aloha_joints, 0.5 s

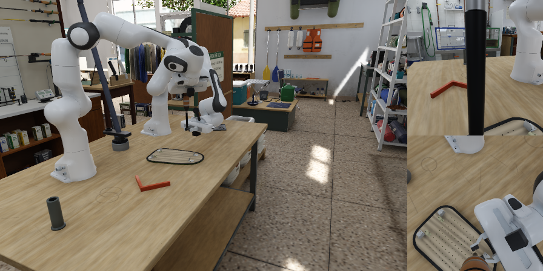R joints 15 5 22 113 35 73 66, 441 48 346, -43 39 -81, 67 74 0, 33. L joints -17 31 31 134 80 77 20, 443 58 157, -26 -97 -1, -97 26 0, 18. Camera 1134 -1221 605, -40 86 -32, 91 42 -2
[-0.300, 0.542, 0.533, 2.344, 1.392, 1.347, 0.350, 0.22, 0.269, 0.096, 0.376, 1.967, 0.602, 1.275, 1.148, 0.41]

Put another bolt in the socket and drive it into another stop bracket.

[-0.300, 0.542, 0.533, 2.345, 1.392, 1.346, 0.350, 0.22, 0.267, 0.083, 0.375, 1.943, 0.600, 1.306, 1.165, 0.29]
